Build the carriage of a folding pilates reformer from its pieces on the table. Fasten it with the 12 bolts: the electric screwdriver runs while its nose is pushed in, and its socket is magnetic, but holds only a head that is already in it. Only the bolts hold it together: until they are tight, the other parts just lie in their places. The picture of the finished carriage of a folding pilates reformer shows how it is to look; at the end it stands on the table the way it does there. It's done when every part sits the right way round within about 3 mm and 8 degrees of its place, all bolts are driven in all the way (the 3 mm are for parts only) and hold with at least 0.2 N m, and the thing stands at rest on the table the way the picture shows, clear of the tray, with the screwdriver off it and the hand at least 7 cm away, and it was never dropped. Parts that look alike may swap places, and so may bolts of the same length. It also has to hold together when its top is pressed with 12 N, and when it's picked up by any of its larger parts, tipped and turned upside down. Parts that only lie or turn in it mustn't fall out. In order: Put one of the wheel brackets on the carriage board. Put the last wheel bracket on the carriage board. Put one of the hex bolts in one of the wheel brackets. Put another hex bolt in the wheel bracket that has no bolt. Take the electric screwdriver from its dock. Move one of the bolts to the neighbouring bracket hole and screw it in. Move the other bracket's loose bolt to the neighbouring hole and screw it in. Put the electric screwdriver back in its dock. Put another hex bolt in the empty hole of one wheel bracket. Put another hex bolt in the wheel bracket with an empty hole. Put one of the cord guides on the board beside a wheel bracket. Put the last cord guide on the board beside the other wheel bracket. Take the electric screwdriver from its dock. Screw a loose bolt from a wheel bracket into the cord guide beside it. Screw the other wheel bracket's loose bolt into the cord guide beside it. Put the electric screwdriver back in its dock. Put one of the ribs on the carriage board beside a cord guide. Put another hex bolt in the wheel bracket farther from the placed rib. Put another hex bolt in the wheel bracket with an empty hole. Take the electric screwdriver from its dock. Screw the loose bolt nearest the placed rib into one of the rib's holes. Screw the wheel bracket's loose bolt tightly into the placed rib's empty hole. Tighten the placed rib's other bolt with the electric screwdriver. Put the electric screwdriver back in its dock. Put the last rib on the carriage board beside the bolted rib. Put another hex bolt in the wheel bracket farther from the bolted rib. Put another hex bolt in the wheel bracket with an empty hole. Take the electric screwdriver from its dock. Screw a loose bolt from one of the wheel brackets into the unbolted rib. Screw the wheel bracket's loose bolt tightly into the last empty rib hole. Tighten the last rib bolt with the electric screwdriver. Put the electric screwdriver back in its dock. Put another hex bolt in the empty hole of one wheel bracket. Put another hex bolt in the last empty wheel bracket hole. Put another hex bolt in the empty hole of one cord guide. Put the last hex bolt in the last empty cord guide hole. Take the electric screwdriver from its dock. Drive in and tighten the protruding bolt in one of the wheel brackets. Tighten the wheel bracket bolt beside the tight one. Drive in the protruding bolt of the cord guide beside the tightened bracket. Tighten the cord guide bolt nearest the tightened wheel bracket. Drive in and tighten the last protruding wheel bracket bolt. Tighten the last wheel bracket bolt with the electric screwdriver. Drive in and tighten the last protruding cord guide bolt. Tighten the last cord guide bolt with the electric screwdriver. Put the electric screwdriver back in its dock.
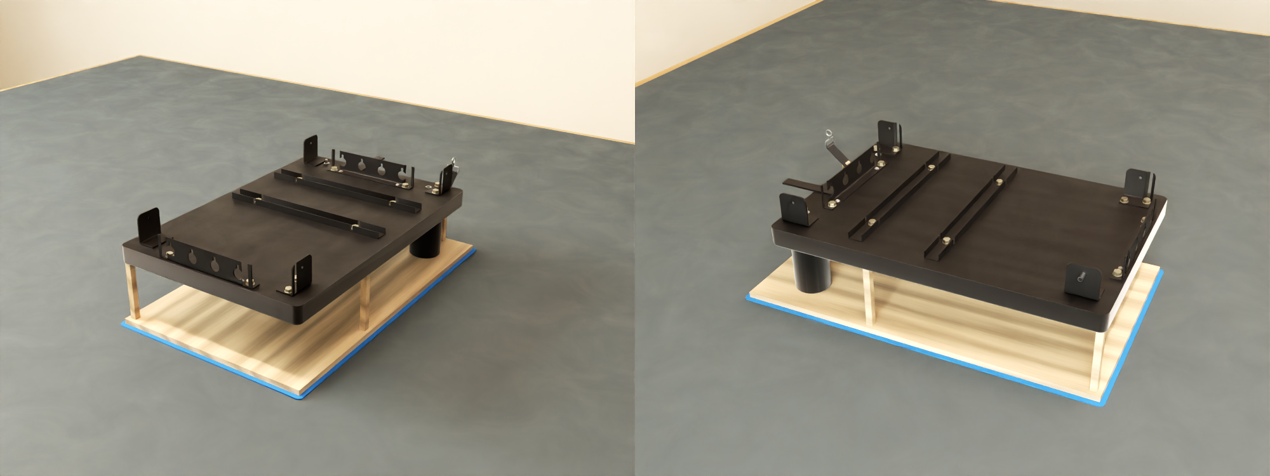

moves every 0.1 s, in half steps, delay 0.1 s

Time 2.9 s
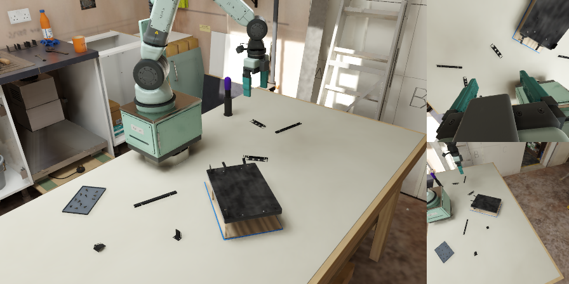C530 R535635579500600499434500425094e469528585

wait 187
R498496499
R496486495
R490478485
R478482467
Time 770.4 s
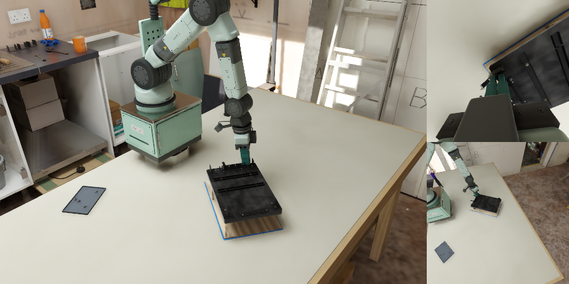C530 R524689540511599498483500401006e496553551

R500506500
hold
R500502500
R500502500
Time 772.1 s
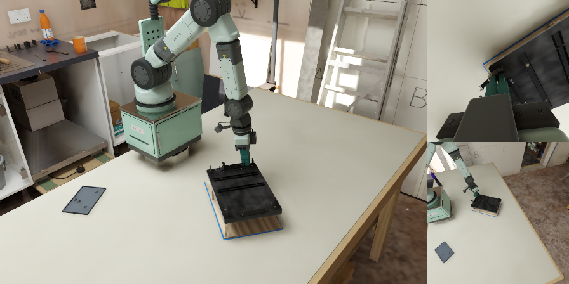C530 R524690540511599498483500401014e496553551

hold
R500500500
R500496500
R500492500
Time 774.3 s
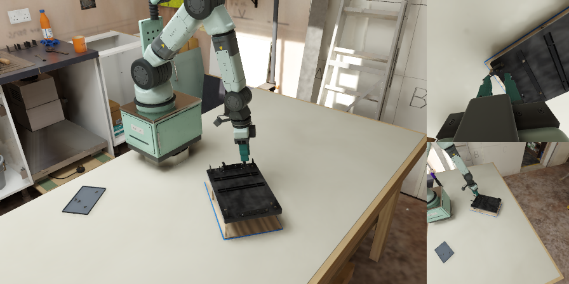C530 R523684540511599498483500401030e491548552

hold
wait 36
R500488500
R501468503
R503444511500498500500
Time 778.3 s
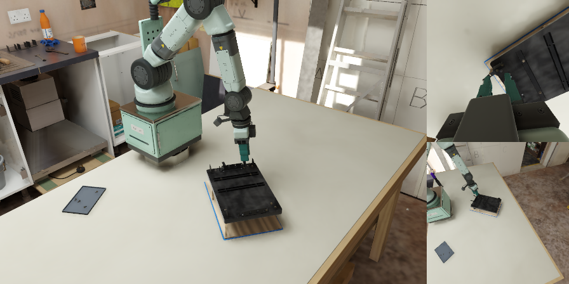C530 R523682540511599498483500401030e490546554

R506424522
R510412535499486502500
R514410552498466503500
R519420568495448504500
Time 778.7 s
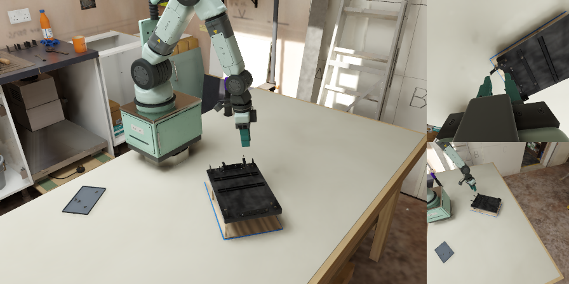C530 R525666546511599498490499400030e479536564

R522428582495434504500
R522438591495424504532
R522448595494418503500
R520460599494416503500
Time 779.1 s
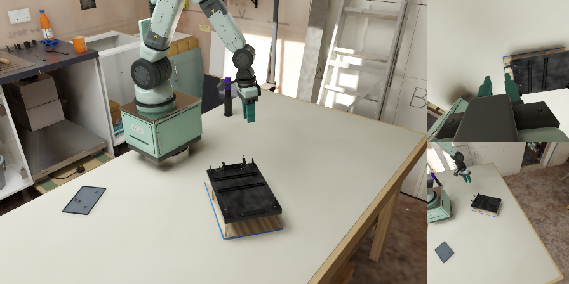C530 R530650566509600498546495411047e471530574

R516468601494414503500
R515474603495412504500
R513478606495410504500
R510484607495414504500
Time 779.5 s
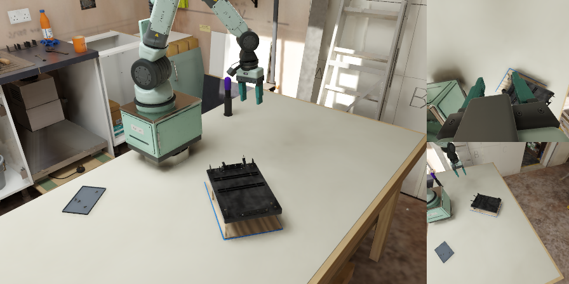C530 R532644585507600498586493450062e470529579

R507486610496416502500
R502490609498420503500
R499492610498426503500
R496494613500436504500
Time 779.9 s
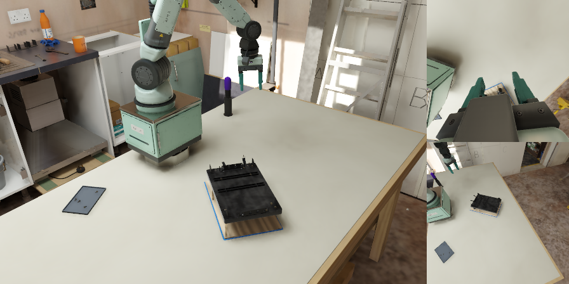C530 R533641611505600499599496515062e475530583

R490496610501452503500
R488498610501468503500
R482498612501484503500
R480500608
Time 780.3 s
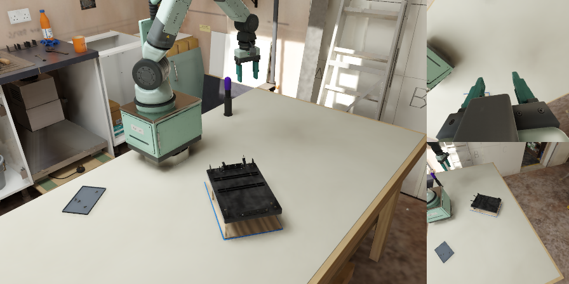C530 R531641632503600499592498539062e481533589

R475500608501500503500
R472502610
R468504608501500503500
R466508607
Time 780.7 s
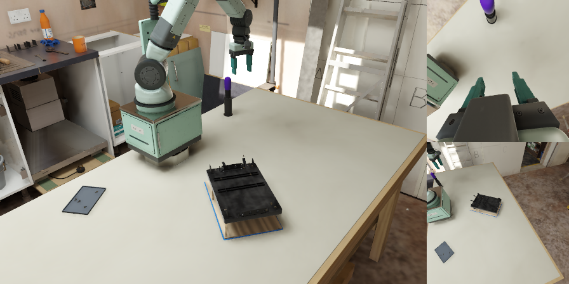C530 R525641654501600500592499539062e486537600

R464510608
R464518599
R462528596
R468538581
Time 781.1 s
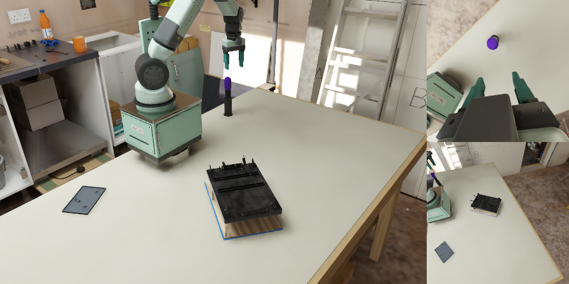C530 R516645678501600500592500539062e490543614

R476548558
R486552533
R492546514
R497530505
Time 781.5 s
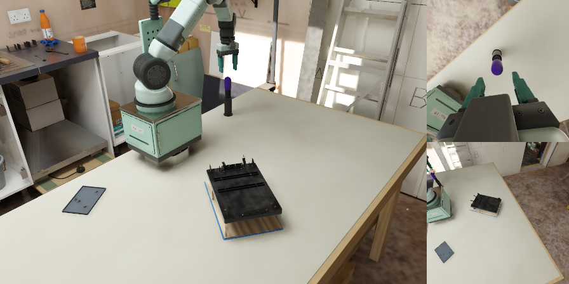C530 R513655687501600500592499539062e493549622

R500514500
hold
R501500498499500502500
hold
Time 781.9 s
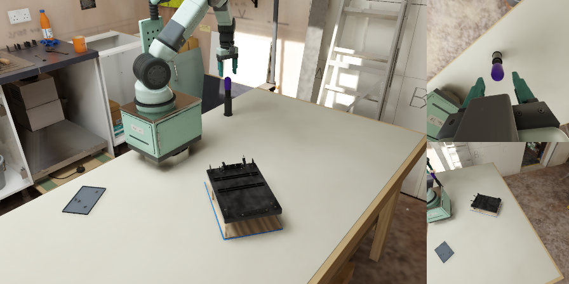C530 R512656687501600500592499539062e494550623

hold
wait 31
R500502500
R498510499
R498520499
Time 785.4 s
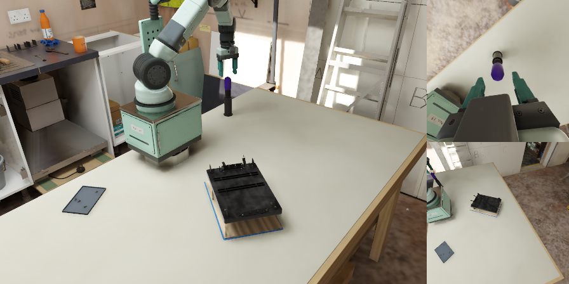C530 R513657687500600500592500539062e494551623

R498530499
R499536497
R501542498
R500546500
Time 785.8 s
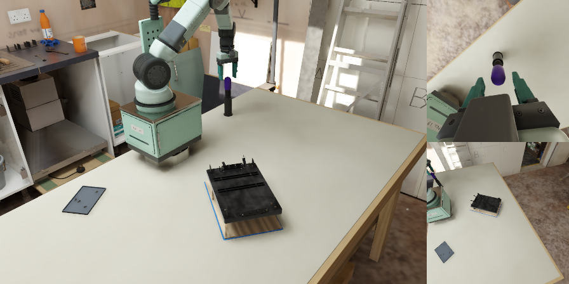C530 R512663686500600500592500539062e496554625

R499548502
R500546500
R500536500
R500528500500500500460
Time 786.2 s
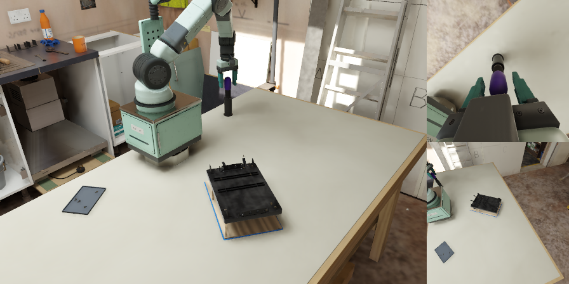C530 R512673686500600500592500539062e499559629

R500516500500500500460
R500506500500500500460
R500500500501500498460
R500500500501500498460
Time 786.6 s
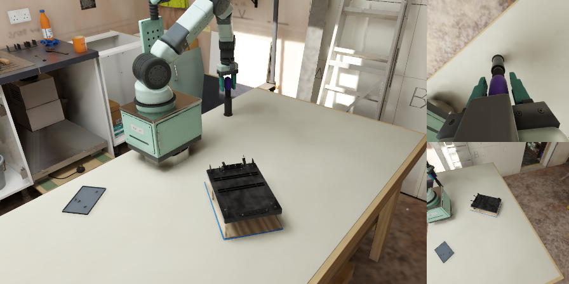C530 R512676686500600500592500539037e499560630

R498500499500500500490
R500500500499500502490
R500500500499500502490
hold
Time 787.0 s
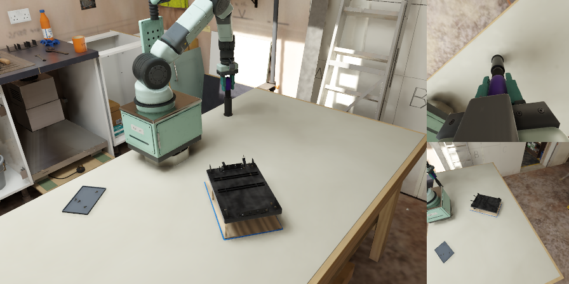C530 R512676686500600500592500539034e499560630

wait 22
R498498499
R498478499
R498452499
R500422500
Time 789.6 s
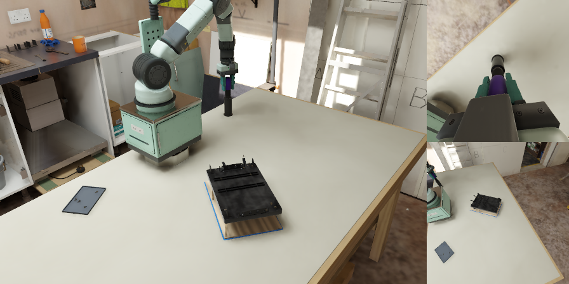C530 R512671686500600500592500539034e498557628

R502406501
R503400499
R506402494
R516418472
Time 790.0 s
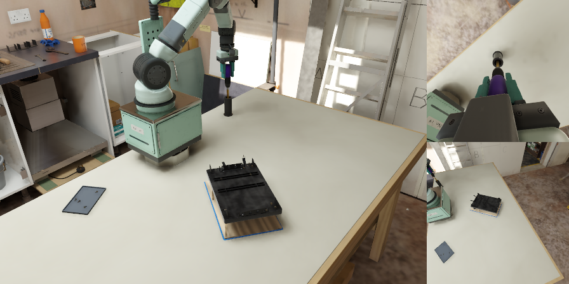C530 R512654686500600500592500539034e493548621

R525442448
R534466425
R540474410
R541482399500510500500
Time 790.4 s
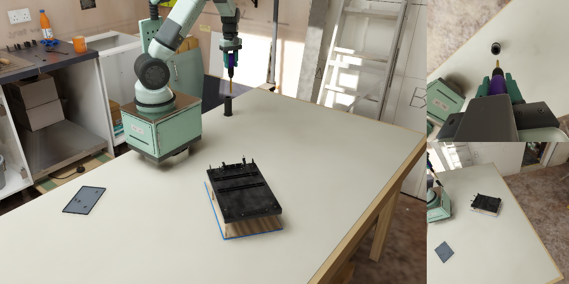C530 R518643674500600500592500539034e490541609

R540486398500520500500
R538490397500532500500
R534492395500542500500
R530492395500552500500
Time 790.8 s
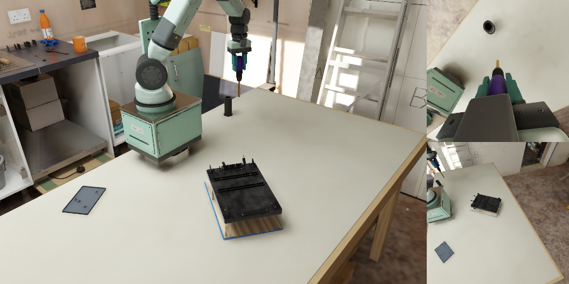C530 R527641653500600500597500523034e485536597

R525494395499558502500
R525494392499562502500
R519496394497564501500
R517496393498570499500
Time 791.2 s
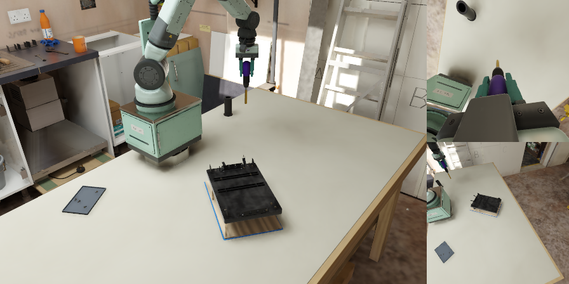C530 R533640627499600500597501475034e479532590

R513494392498572499500
R509494392500574500500
R505496390499576502500
R501496390499576502500
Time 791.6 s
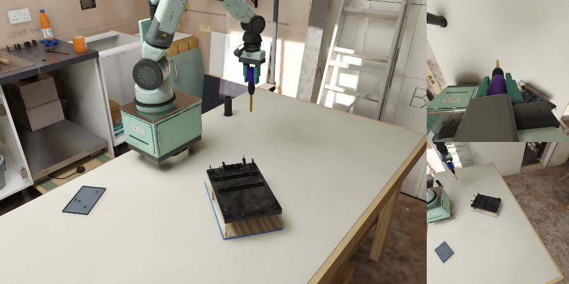C530 R535639608500600500575501434034e474530584

R498496391499576502500
R494496393498574499500
R491496391498574499500
R487496394500570500500
